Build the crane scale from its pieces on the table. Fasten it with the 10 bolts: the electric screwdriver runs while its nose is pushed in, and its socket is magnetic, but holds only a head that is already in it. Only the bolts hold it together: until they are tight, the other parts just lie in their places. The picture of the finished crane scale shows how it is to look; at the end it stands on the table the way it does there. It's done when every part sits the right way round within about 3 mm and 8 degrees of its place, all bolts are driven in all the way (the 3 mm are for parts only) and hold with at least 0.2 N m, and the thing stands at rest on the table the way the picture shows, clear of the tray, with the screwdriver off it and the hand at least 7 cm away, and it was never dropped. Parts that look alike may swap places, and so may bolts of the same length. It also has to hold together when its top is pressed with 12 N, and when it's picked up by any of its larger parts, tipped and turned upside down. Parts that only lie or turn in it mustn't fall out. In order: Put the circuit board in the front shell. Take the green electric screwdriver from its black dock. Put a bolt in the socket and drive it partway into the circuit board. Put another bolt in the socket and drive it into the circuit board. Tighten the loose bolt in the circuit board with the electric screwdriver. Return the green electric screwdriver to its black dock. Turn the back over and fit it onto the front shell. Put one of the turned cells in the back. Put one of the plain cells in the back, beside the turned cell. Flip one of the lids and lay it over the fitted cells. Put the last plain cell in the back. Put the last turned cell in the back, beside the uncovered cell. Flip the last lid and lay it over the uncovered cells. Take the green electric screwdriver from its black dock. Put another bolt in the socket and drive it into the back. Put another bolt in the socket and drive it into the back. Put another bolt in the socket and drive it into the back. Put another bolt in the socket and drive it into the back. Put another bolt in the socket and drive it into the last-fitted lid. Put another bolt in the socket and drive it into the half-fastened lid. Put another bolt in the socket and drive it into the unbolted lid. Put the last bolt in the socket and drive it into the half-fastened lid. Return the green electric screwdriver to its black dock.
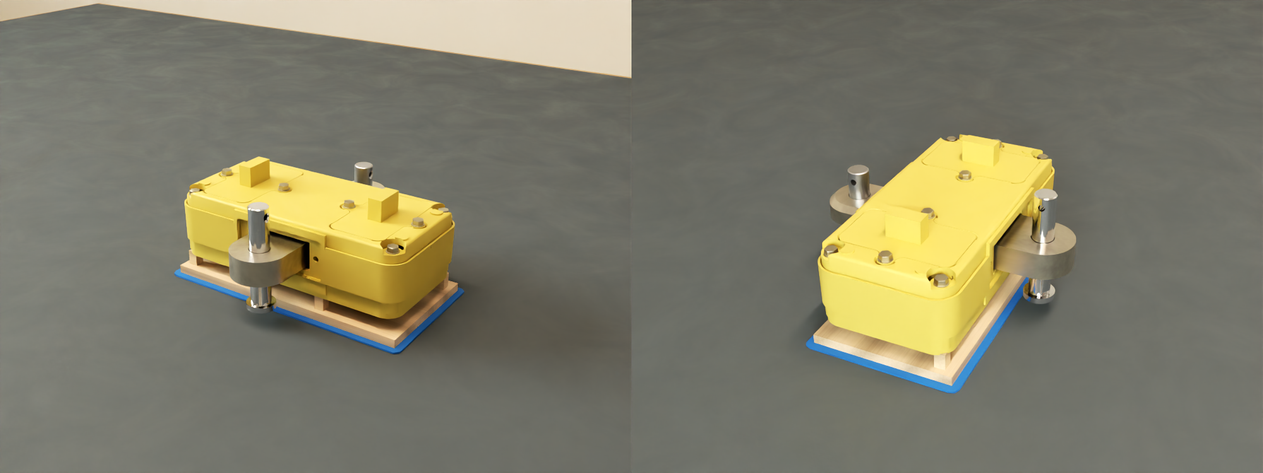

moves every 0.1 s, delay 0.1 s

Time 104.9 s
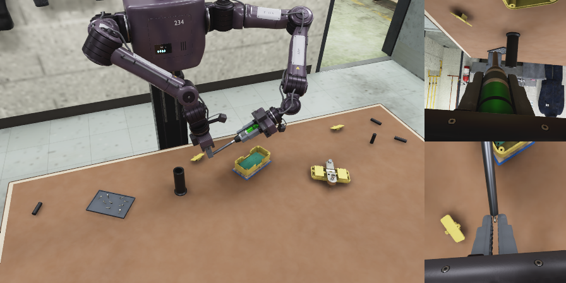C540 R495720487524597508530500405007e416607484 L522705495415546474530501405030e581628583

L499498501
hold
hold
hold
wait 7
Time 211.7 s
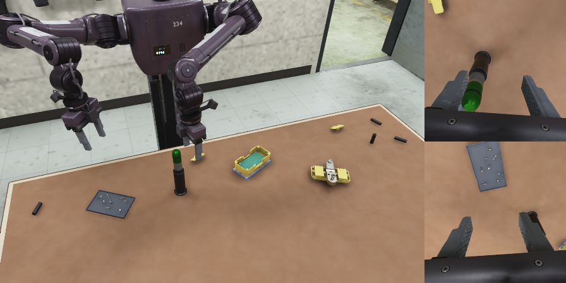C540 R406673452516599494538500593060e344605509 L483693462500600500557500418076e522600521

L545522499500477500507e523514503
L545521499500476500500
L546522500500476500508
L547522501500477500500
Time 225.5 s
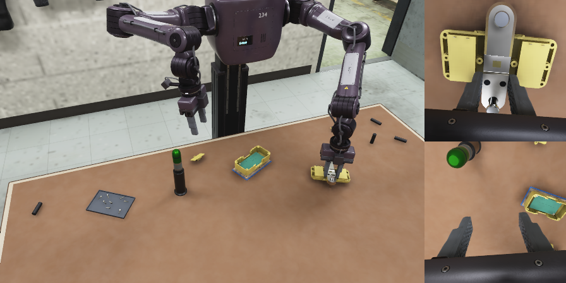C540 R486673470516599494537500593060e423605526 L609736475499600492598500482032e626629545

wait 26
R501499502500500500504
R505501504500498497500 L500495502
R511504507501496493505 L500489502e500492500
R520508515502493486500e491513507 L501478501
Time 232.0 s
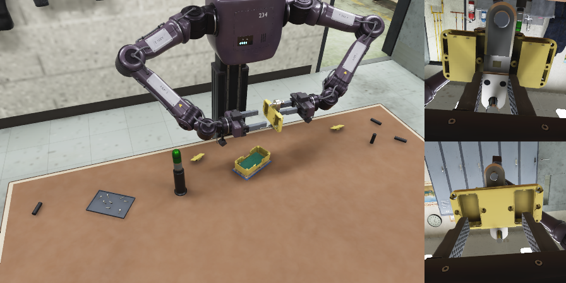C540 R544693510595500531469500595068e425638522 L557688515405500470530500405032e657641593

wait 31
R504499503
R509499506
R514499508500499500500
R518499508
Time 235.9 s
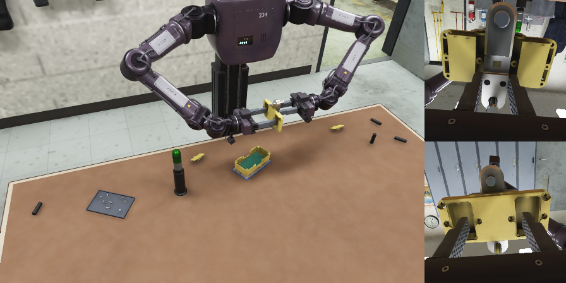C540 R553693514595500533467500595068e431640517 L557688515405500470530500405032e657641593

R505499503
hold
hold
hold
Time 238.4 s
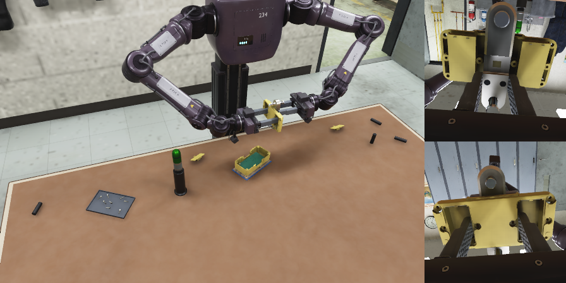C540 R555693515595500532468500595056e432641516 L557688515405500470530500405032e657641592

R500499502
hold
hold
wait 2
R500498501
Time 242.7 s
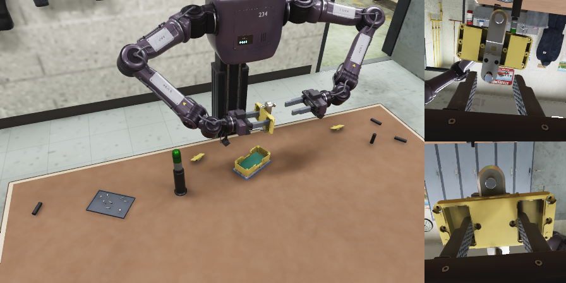C540 R546695512593508535465510593056e428637519 L571689519406510468533504406046e659635602

R497508497476494508500 L549512504515496481500e502484523
R497507496475493508500e500487498 L550512504516495480500
R497506495475493508500 L551511503516494480500e500485509
R495509496476492508500e501494499 L551512504517493480500
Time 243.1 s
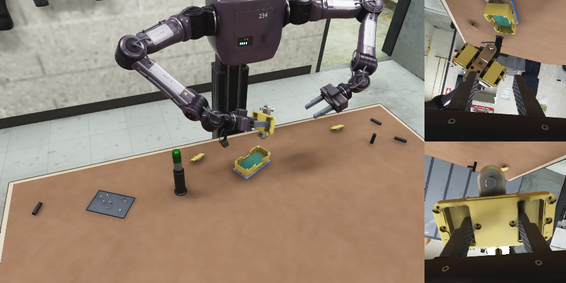C540 R545699510587534535453538580056e428629518 L594695520416543467543516411046e660628613

R495506495476491508500 L551510502515493479500e500488497
R494509496478490509500 L552513503515492479500
R496505495478488508500e511487491 L552509504514491479500
R495508496479487509500e510495491 L553510506514490479500e501493489
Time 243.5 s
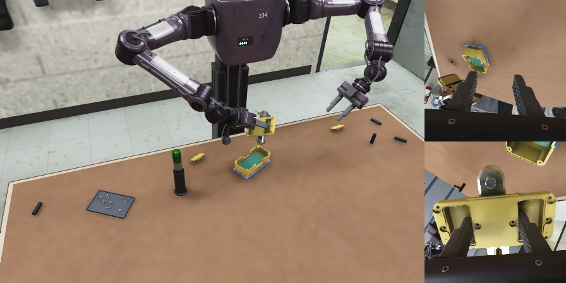C540 R543703507576557531437555554056e429623516 L617700521437572472558520421046e660624615

R495507495479486509500 L553508505513490478500
R494507495480485510500 L552510506513489478500
R494505495481484510500 L552508504511489479500
R493506495483483511500 L547508504509490481500e500492483
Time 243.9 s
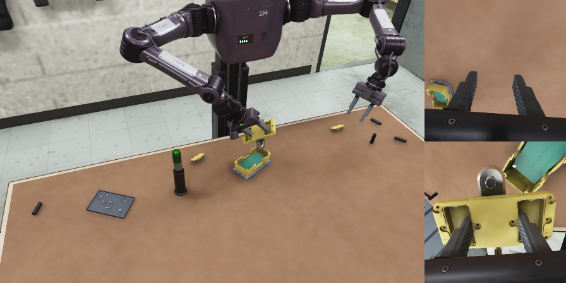C540 R541707505560576525420556520056e435619512 L640704524467592480575513436046e660622611

R493506496484482511500 L538505504508492484500
R494505495485481511500 L528503503506494487500
R494506496486481512500 L517502503504496491500
R493505495487480512500e529492491 L508500502502498495500
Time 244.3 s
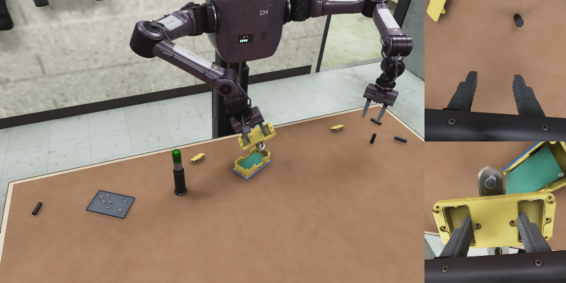C540 R539710502539590519411542483056e445612507 L656706525489599488584502445046e660619606

R492504495488479512500 L503499501e499498495
R493503495489479512500
R493503494489479513500
R493507495490481513500
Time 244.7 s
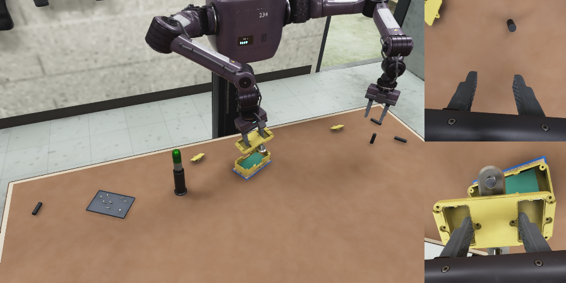C540 R536713500516598510416519449056e459607503 L657706525492599489584500446046e660619605

R495508496491483511500
R496510497494488507500
R496513499497494503500
R497511501
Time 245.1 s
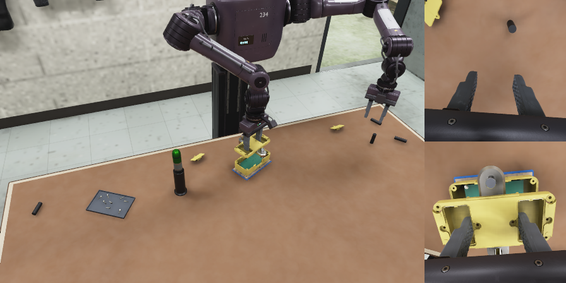C540 R535718498500600500428500430056e473604501 L657707525492599489584500446046e660619605

R498504501
hold
hold
hold
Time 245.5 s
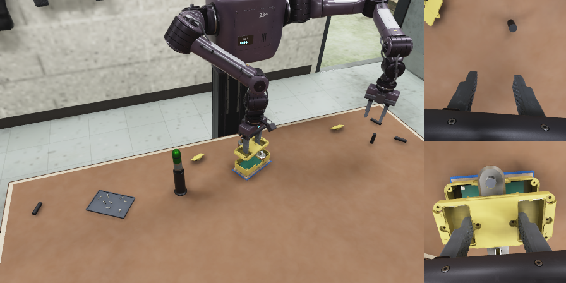C540 R534720498500600500429500430056e474606501 L657706525492599489584500446046e660619605

hold
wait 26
R500500500
R501505499500501501500
R503509499
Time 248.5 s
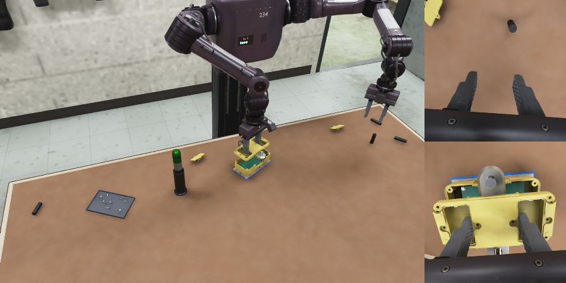C540 R535721498500600500428500430056e474606500 L657706525492599489584500446046e660619605

R503512499501501501500
R502513499
R501512500
R500511502e501514498
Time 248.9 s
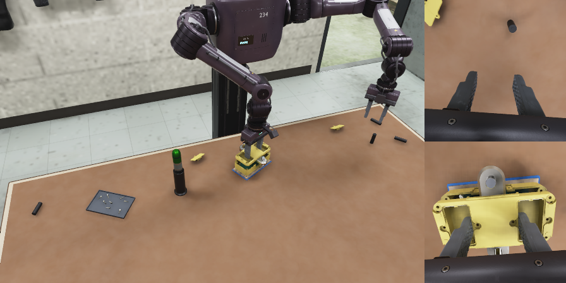C540 R536727497498600501428500431056e478610499 L657707525492599489584500446046e660619605

R499508501
R498506500e498512498
R498505500
R498506500
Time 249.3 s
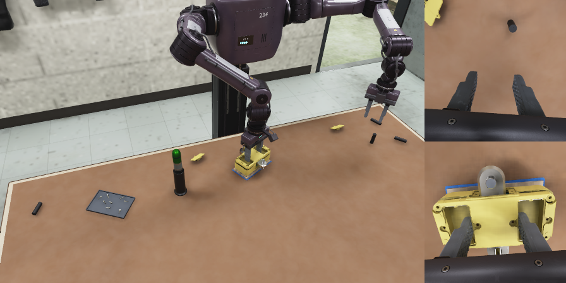C540 R536731497500600502428501431056e478615499 L657706525492599488584500446046e660619605

R498506500
hold
hold
hold
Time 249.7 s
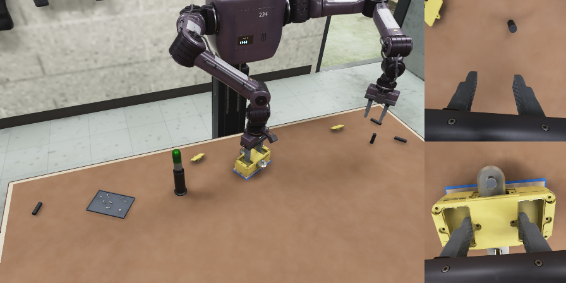C540 R536732497500600502428502431057e477616498 L657706525492599489584500446046e660619605

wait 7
R498502500
R498499500
R498495500
R497489501
R497483503499500501500
R497480504498500501500
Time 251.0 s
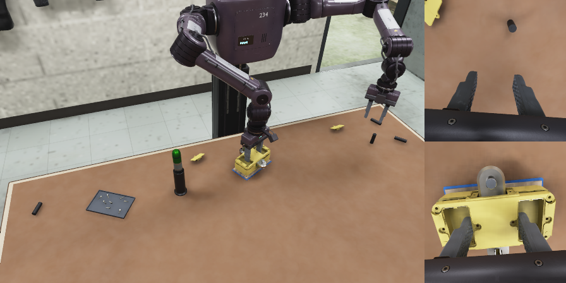C540 R536730497498600501428500431057e477615499 L657707525492599489584501446046e660619605

R496480504499500501500
R496482503499500502500
R496486502
R498492502
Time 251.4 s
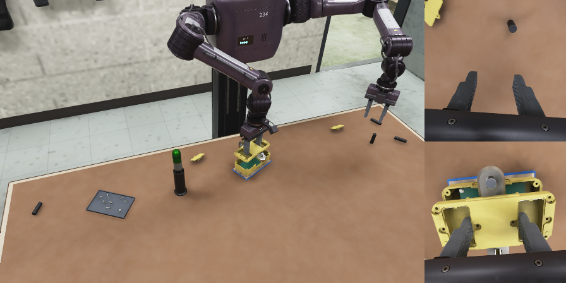C540 R535722498496600499428496431057e476610499 L657706525492599489584500446046e660619605

hold
hold
hold
hold
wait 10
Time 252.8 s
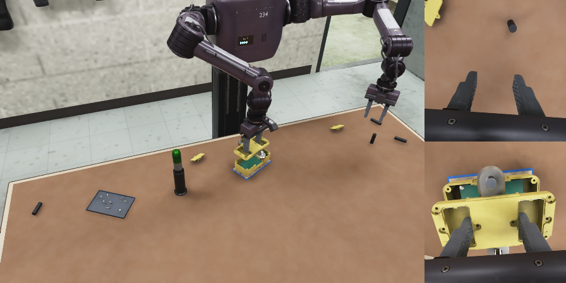C540 R534721498496600499428496431057e476609500 L657706525492599489584500446046e660619605

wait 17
R501503499
R503508498
R503512498
R503513498
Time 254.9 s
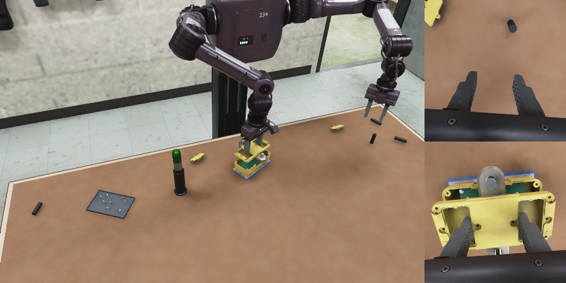C540 R535724498495600499428496431057e477611499 L657706525492599489584500446046e660619605

R501512500
R499511500
R498509501
R498507500
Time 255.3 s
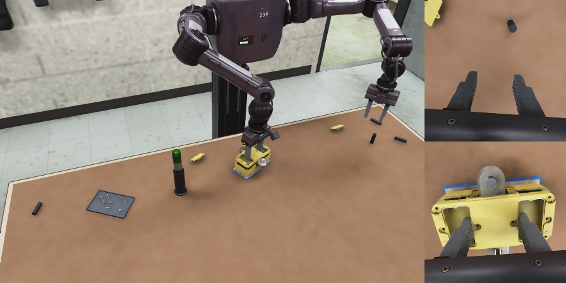C540 R536730497495600499428496431057e480615499 L657706525492599489584500446046e660619605

R499505500e506501500
R499504501
hold
R499499501
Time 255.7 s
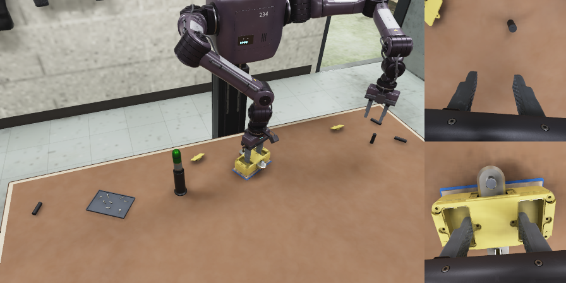C540 R536733497496600499428496431057e481616498 L657706525492599489584500446046e660619605

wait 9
R499500501
hold
R499501501
R499502501
R499503501
hold
hold
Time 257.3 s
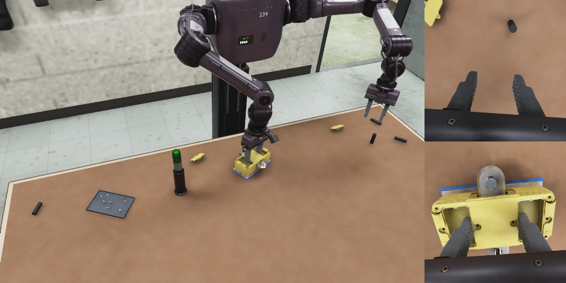C540 R536733497496600499428496431057e481616498 L657706525492599488584500446046e660619605

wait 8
R499502501
R499501501500499500515
R499500501500499500509
hold
hold
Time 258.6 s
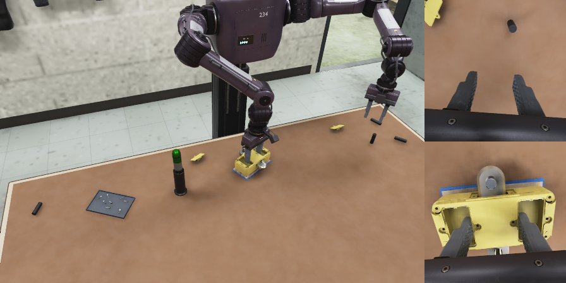C540 R536733497496600499428496431061e481616498 L657706525492599489584500446046e660619605

hold
hold
hold
R499499501
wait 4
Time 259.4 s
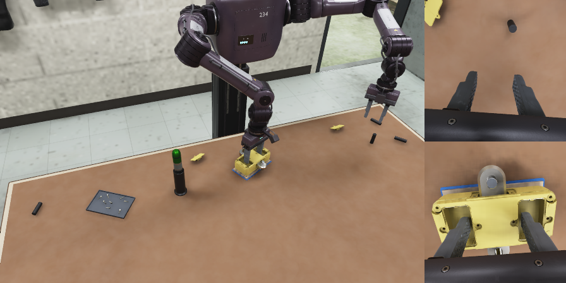C540 R536733497495600499428496431066e481616498 L657706525492599489584500446046e660619605

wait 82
R499498500
R498493500 L499500501499503500500
R498488501 L500501500498507500504
R498483501 L501501501497514500500
R495480500499501500500 L502502502495521500500
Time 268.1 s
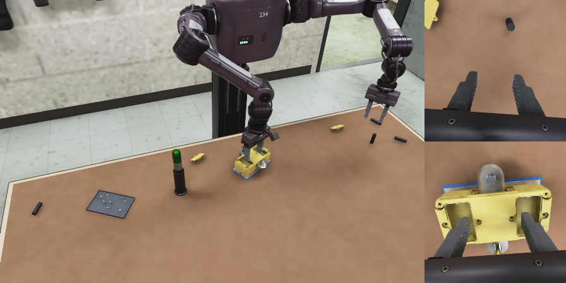C540 R536729497496600499428496431066e480615499 L658707525491599487580499440046e660619605

R480481500500505500500 L503503503493528499500
R464484500500511499500 L503504503492533499505
R455488509500519498500 L503504502491536500500
R453491518500526498500e445507511 L503503502490537499500
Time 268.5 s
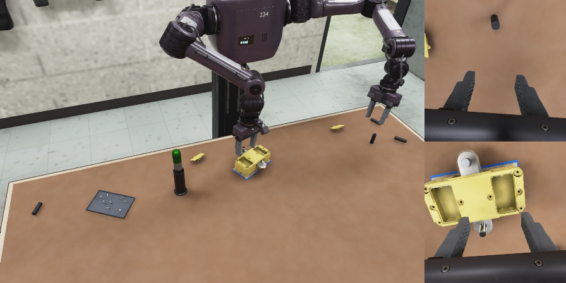C540 R526722497496600499420496440066e469610500 L659709526484597482546491412051e660620609

R453493522500530498500e440518517 L504503503489537499500
R453494523499531498500e439519524 L504504504489537498500e500500501
R452494523499530498500 L504504504488536498500
R451494522500530498500 L504502503487536497503
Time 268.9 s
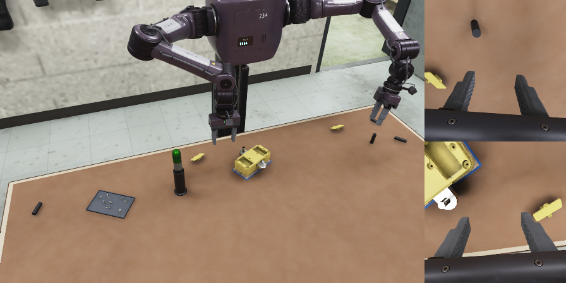C540 R505719507500600499402499481066e442615508 L661711527474594478492475403051e660622611

R451495522500531498500 L503504505487536497500
R452495521500530498500 L504504504485535497500
R455495517501530498500 L504505503484535496500
R458494510501530498500 L504505504484535496496
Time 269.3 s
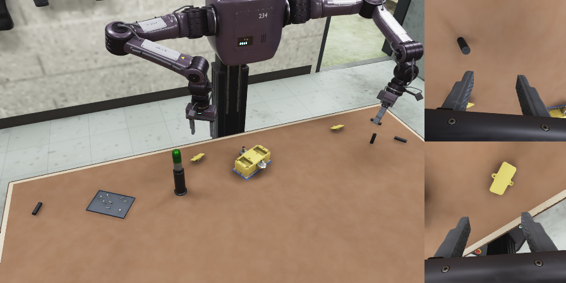C540 R484716515503600498404503527066e417621530 L664713528465590474444458429054e660622612

R461493500500529498500e477514554 L505505503483534496500
R465493490501529498500 L506505503482533496500e500505495
R468494478502529498500e494503522 L506505503481533495506
R472493468502528498500 L505505503481533495500e500506494
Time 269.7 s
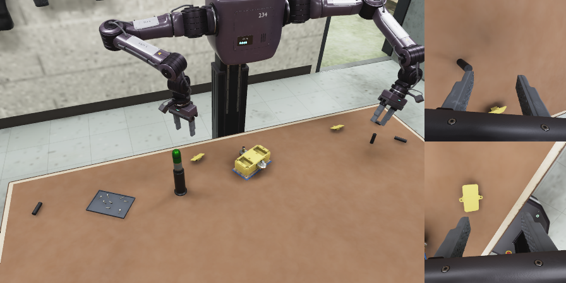C540 R468713514506600498426506567066e406630555 L666716530456585471416450479051e660623610

R476493460502527498500e502493490 L505503502480532494500
R477494454502527498500 L504505504479531494500e500506494
R478493452501527498500 L504503503477531494500
R479493453501528498500 L505506506478530494500
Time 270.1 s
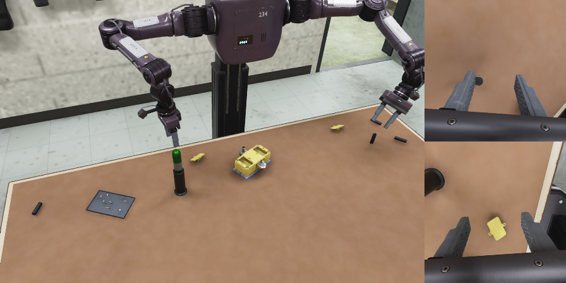C540 R457711495508600498460505591066e406628553 L668718530448580468416460536050e661624608

R479491453501528498500 L505502503477529494500
R478493453502527497500 L504503504478528495500
R479495454502527497500 L503502504481525495500
R480495455501526498500 L502502503485520496500
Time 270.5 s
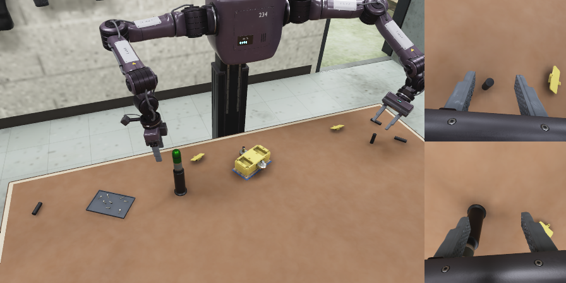C540 R448707474512599497501503600066e410625543 L670719532440573467439485578050e660625604

R482495460501523498500 L502501503489513497500
R485495468501518499500 L501500502494508498500
R490496480500512499500 L500499502
R494497489500508499500 L499499501499501500500
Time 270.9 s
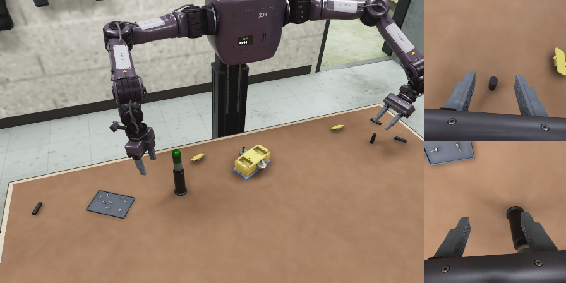C540 R441706457513599496533500594066e416622532 L671720532437571468454499589050e660626600

R497498495
hold
hold
hold
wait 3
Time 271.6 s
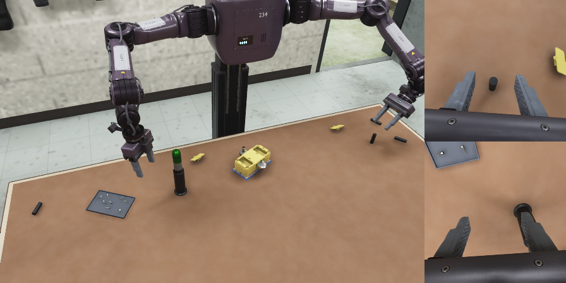C540 R440705455513599495537500593066e417621530 L671720532437571468454499589050e660626600

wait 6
L499502501500500500495
L497506500
L495512498500500500486
L493518497
L493520496500499500486
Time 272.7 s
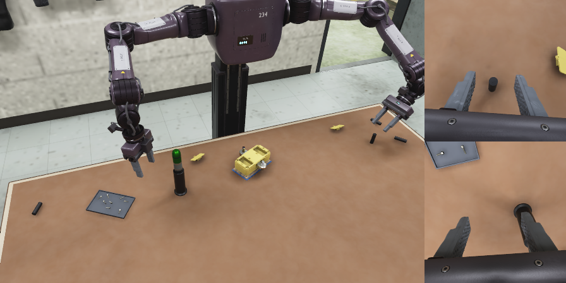C540 R440705455513599495537500593066e417621530 L670723532437571468454499589044e660627599

L495518497
L497515499
L498511500
L499507501
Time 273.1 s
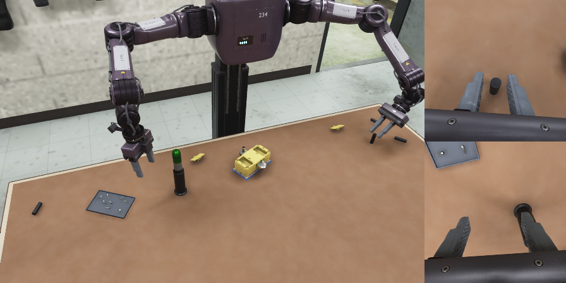C540 R440705455513599495537500593066e417621530 L668731530437571468453499588030e659632597

hold
L499500501500500499503
hold
hold
